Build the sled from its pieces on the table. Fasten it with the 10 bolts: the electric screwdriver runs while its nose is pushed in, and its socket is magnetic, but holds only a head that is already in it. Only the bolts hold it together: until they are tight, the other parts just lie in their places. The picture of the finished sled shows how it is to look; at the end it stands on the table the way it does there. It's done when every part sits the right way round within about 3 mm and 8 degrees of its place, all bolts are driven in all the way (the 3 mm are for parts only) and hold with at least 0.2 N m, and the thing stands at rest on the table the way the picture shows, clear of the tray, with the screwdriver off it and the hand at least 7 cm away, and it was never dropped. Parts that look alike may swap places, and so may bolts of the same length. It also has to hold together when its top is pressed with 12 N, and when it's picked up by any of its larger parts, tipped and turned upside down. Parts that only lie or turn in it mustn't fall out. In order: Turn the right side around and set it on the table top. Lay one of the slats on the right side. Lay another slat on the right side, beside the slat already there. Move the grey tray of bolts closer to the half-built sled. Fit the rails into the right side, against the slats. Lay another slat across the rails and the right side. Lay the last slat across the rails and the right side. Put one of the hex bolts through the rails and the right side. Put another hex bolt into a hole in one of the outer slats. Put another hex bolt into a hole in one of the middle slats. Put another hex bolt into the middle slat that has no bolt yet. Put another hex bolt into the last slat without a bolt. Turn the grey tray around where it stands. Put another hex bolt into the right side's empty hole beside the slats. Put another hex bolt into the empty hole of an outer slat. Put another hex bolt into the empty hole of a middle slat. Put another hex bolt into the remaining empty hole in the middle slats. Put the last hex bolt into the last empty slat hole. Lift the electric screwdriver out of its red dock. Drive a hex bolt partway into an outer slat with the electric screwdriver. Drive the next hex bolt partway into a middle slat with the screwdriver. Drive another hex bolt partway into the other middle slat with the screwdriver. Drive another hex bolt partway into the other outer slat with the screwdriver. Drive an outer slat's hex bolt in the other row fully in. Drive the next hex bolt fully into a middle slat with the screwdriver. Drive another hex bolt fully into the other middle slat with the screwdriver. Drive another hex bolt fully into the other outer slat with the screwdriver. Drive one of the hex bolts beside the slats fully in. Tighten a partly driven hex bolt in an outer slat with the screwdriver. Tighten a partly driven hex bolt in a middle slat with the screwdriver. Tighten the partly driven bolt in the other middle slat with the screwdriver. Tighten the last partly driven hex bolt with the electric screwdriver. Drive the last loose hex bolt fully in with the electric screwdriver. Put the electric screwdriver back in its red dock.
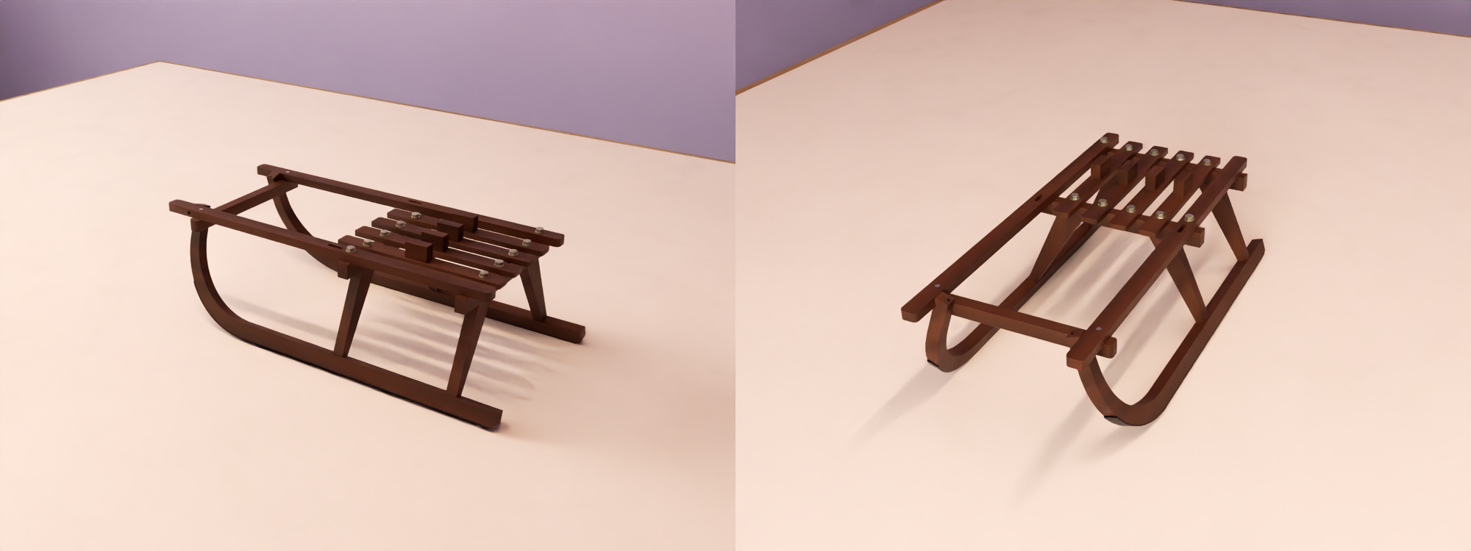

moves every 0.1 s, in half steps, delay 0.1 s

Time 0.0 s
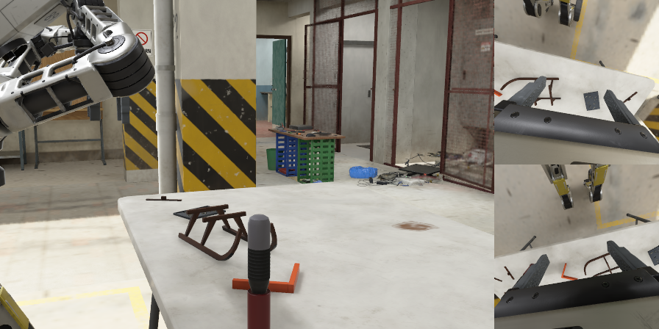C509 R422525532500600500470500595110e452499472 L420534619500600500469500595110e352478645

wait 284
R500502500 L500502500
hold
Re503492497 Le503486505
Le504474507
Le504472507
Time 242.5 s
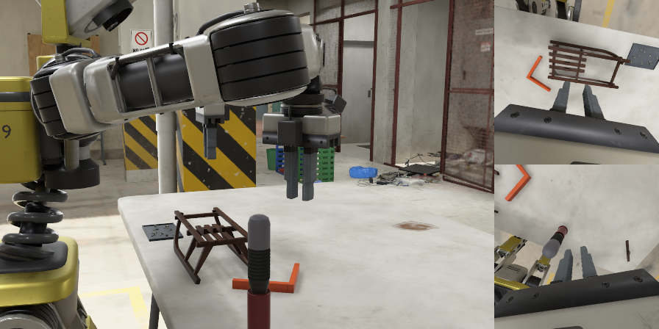C509 R522550446500600500580500440017e505500379 L484551555500600499478501597026e431514603

R488500464500510500500 L527500476500510500500 B484501443
R487498468500508500500 L522500477500508500500 B482501436
R488500472500508500500 L518500478500506500500e528494488 B480501431
R489500479500506500500e479500486 L513500481500506498500 B478501426
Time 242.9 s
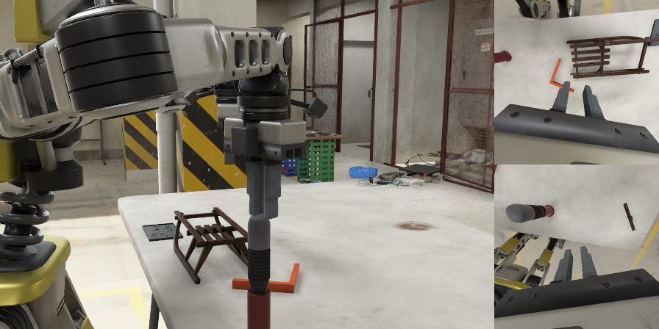C509 R505550419500600500563500422017e475501359 L495551534499600500503500600026e454515594

R489498485498504500500 L508498485500506498500 B478502424
R494498492498504500500 L504498491 B478502425
L502502499 B479502429
R503500503500498500500 L499502506500498500500 B481501433
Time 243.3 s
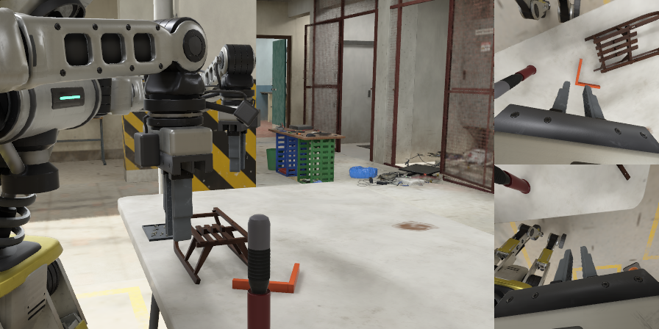C509 R478550397500600500540500408017e433501346 L499550511500600500529500596026e474514578

R508500508500496500500 L495500511 B483501439
R514500512500496500500 L496500516500496500500 B485501447
R518500517500494500500 L494500523500494500500 B488500457
R524500520500492500500 L493500529500492500500 B491500469
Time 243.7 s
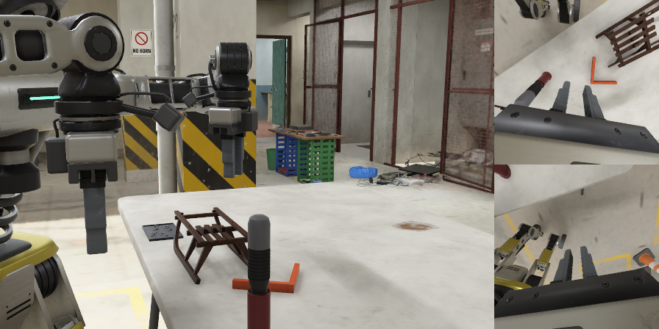C509 R459550388500600500525500403017e403501345 L496551497500600500543500590026e484514567

R528500521500490502500 L494500533500490500500 B494500481
R531500524500490502500 L495502538500490500500 B497500492
R529500524500490500500 L493500535500490502500 B493500499
R524502518500492500500 L493500527500492502500 B481500501
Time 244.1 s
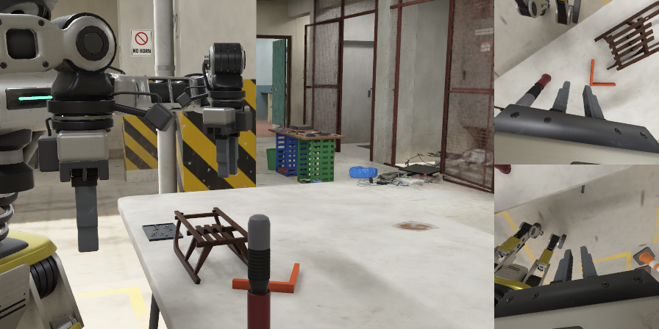C509 R458550391500600500528500404017e400500347 L494551501500600500541500591026e482514568

R512498511 L494498517 B466500500
R501496506 L494498509500498498500 B454500499
R498498501500500498500 L495498503 B446500500
L498500501 B442500500
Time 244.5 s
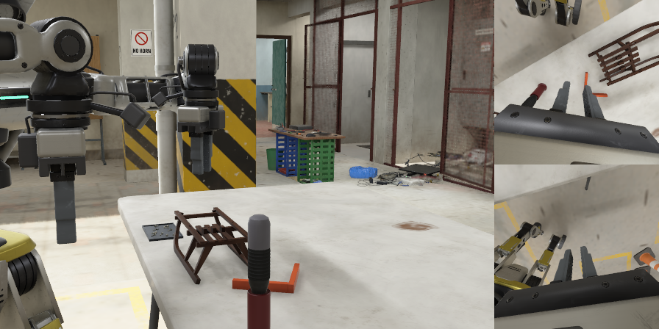C509 R443550400500600500530500405017e387499356 L475551511500600500538500593026e461513579

B440500500
B442500500
R500500500 B448500500
B457500500
